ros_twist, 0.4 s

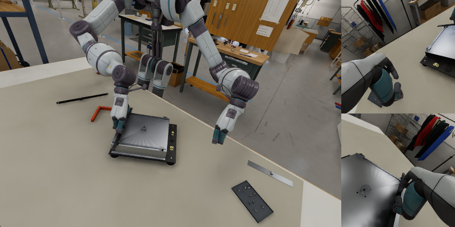R 572 365 89, 3 2 -100, 83 55 3, 4, tips 25 41 133, 27 74 135, 9 56 79. L 358 750 155, 0 0 -100, -98 -21 0, 4, tips 24 -41 133, 27 -76 136, 9 -55 93. Base. Camera 926 838 652, -68 -42 -60, -61 78 15

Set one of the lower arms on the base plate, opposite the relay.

right_twist: {linear: {x: -0.002, y: 0.000, z: -0.002}, angular: {x: 0.00, y: 0.00, z: 0.00}}
right_gripper: {position: 0.004}
right_thumb: {thumb_x: -0.002, thumb_y: -0.028, thumb_z: 0.011}
right_index: {index_x: -0.004, index_y: 0.028, index_z: 0.012}
right_middle: {middle_x: 0.000, middle_y: 0.000, middle_z: 0.000}
left_twist: {linear: {x: 0.000, y: 0.000, z: 0.000}, angular: {x: 0.00, y: 0.00, z: 0.00}}
left_gripper: {position: 0.003}
left_thumb: {thumb_x: 0.000, thumb_y: 0.000, thumb_z: 0.000}
left_index: {index_x: 0.000, index_y: 0.000, index_z: 0.000}
left_middle: {middle_x: 0.000, middle_y: 0.000, middle_z: 0.000}
cmd_vel: {linear: {x: 0.000, y: 0.000}, angular: {z: 0.000}}
